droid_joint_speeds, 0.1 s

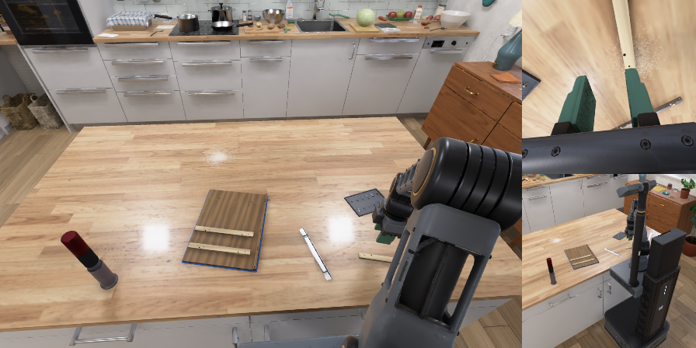R joints 32 32 109 0 40 74, 431 -232 98, 0 0 -100, -96 28 0, 35. Torso joints 469. Base. Camera 23 161 743, 73 -5 -68, -7 -100 0

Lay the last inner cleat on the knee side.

[-0.03, -0.06, 0.36, 0.00, -0.30, -0.09, 0.47, 0.000, 0.000, 0.000, 0.00]
